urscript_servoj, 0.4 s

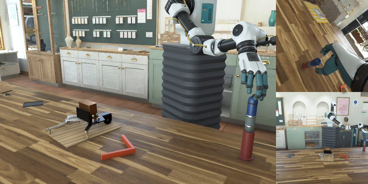R joints 48 4 58 -14 -72 28, 666 -316 246, -1 1 -100, 87 -50 -1, 60, tips 15 10 125, 23 84 125, 6 84 125, -10 40 66, -21 39 60. Torso joints 444. Base. Camera 1191 -1032 474, -86 44 -27, 46 89 0
servoj([0.8325, 0.0683, 1.0046, -0.2450, -1.2634, 0.4871])
rq_move(97)
set_thumb([0.015, 0.010, 0.125])
set_index([0.023, 0.084, 0.125])
set_middle([0.006, 0.084, 0.125])
set_ring([-0.010, 0.040, 0.066])
set_little([-0.021, 0.039, 0.060])
set_torso([0.444])
set_base([0.000, 0.000, 0.0000])

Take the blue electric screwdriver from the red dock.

servoj([0.8020, 0.0654, 0.9172, -0.2591, -1.1470, 0.5234])
set_thumb([0.015, 0.009, 0.125])
set_ring([-0.010, 0.040, 0.065])
set_little([-0.021, 0.039, 0.059])
set_base([0.000, 0.000, 0.0004])
